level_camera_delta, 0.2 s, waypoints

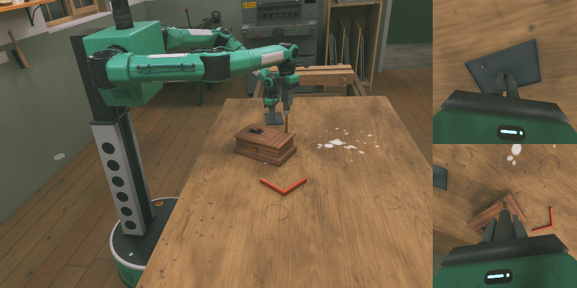R 250 549 1344, 0 100 0, 47 0 -88, 35. L 237 786 1708, 0 100 0, -53 0 -85, 8. Base. Camera 801, -5 48 88, 100 10 0

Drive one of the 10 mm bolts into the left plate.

R500505500501500500490 L500500500500500500492 B500500500
